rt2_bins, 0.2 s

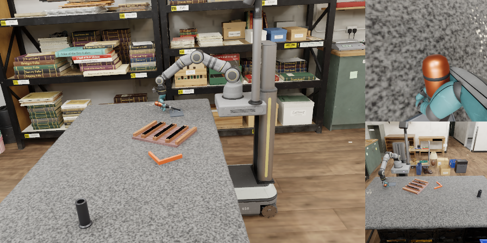R 543 -53 24, -35 56 -75, 41 -63 -66, 0, tips 13 28 101, 18 37 104, 4 36 101. Base. Camera 358 2042 743, 3 -93 -36, -100 -1 -6

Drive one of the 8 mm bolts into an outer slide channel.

0 126 128 129 128 128 128 255 128 128 128 128 128 128 128 128 128 128 128 128
